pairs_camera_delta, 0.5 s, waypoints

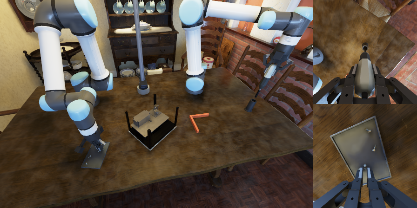R -302 224 737, 1 74 68, -90 -28 32, 9. L 651 -191 798, 0 76 66, 66 49 -57, 32. Camera 1446, 0 -76 -66

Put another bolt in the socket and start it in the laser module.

R: position x=+0 y=+5 z=+4 rotation rx=-0.1 ry=+0.0 rz=+0.0 grip=+1 | L: position x=+0 y=-1 z=-1 grip=-10
